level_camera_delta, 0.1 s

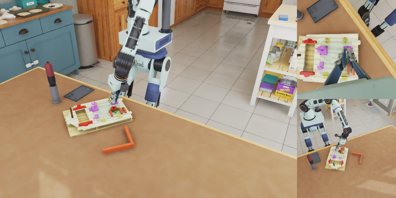R -170 709 1100, -26 90 35, 77 -2 63, 6. Base. Camera 773, 0 54 84, 100 0 0

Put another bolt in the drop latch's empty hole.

R502507500501500499499 B500500500
